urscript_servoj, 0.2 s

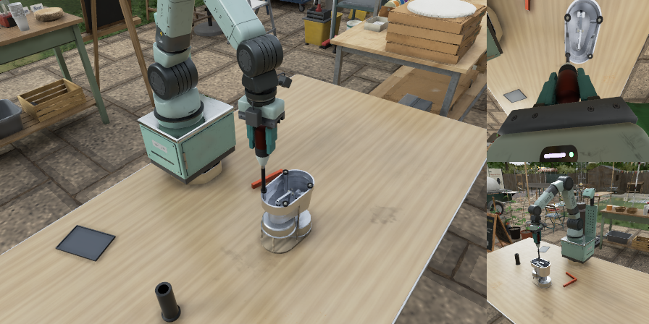R joints 2 15 -9 112 3 53 68, 405 -97 338, 0 0 -100, 98 17 0, 37. Camera 862 -647 848, -54 57 -62, 75 66 -5
servoj([0.0299, 0.2535, -0.1577, 1.9603, 0.0494, 0.9290, 1.1816])
rq_move(155)

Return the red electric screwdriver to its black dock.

servoj([0.0285, 0.2372, -0.1594, 1.9346, 0.0464, 0.9751, 1.1841])
rq_move(182)
